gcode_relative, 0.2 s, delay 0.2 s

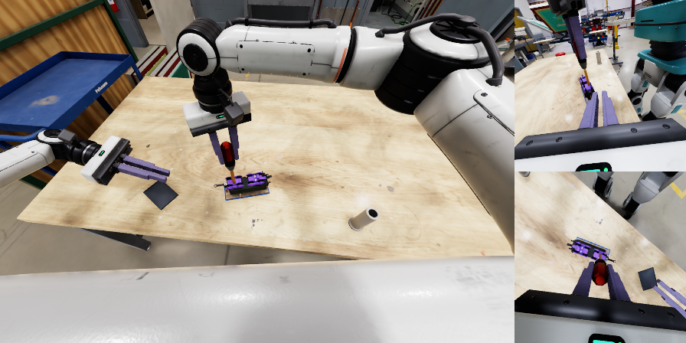R 442 66 225, 0 0 -100, -36 93 0, 30. L 420 260 173, -16 -91 -37, -98 18 0, 10. Base. Head -2 56. Camera 140 -3 594, 56 -2 -83, -4 -100 0

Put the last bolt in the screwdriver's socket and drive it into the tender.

T1 G91 G1 X-0.7 Y0.1 Z-1.3 A0.0 B0.0 C0.0 S20.3
T2 G91 G1 X0.0 Y0.0 Z0.0 A0.0 B0.0 C0.0 S9.9
